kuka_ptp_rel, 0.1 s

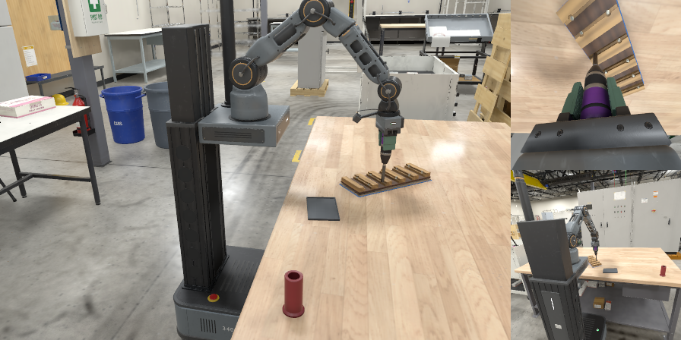R joints 8 44 96 2 37 -24, 550 -65 163, 5 1 -100, -26 97 0, 36. Torso joints 584. Base. Camera 436 -1423 616, -23 90 -38, 97 24 -3

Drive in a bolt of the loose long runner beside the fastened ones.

GRIP(25.2)
